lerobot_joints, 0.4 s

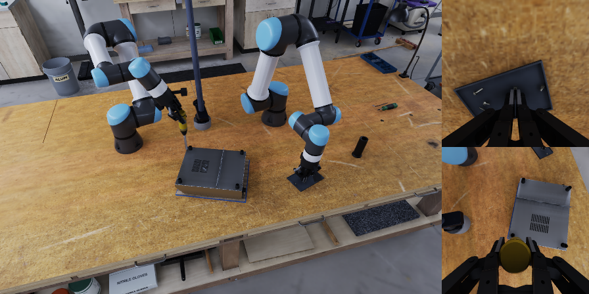R joints 13 -40 133 105 64 -63, 262 -129 279, 9 47 -88, 98 -20 0, 36. L joints -10 16 123 137 91 168, 537 372 29, -5 1 -100, -4 -100 -1, 2. Camera 1235 -185 999, -71 17 -69, 25 97 -2
{"right_j1.pos": 12.7, "right_j2.pos": -40.3, "right_j3.pos": 133.2, "right_j4.pos": 105.4, "right_j5.pos": 63.9, "right_j6.pos": -63.0, "right_grip.pos": 42, "left_j1.pos": -10.1, "left_j2.pos": 16.5, "left_j3.pos": 123.0, "left_j4.pos": 136.8, "left_j5.pos": 90.6, "left_j6.pos": 167.6, "left_grip.pos": 2}

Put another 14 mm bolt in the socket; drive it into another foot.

{"right_j1.pos": 12.8, "right_j2.pos": -40.0, "right_j3.pos": 132.0, "right_j4.pos": 104.4, "right_j5.pos": 64.0, "right_j6.pos": -62.9, "right_grip.pos": 31, "left_j1.pos": -10.2, "left_j2.pos": 16.4, "left_j3.pos": 122.7, "left_j4.pos": 136.2, "left_j5.pos": 90.4, "left_j6.pos": 167.5, "left_grip.pos": 4}
